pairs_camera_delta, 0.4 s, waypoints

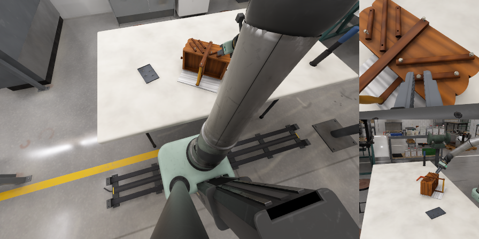R 221 -356 631, -26 -24 94, 91 -38 16, 13. Base. Camera 623, 0 -40 -91

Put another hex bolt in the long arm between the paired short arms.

position x=-15 y=-12 z=-27 rotation rx=-2.1 ry=-2.0 rz=-8.1 | base forward=+0 left=+0 turn_left=+0.0
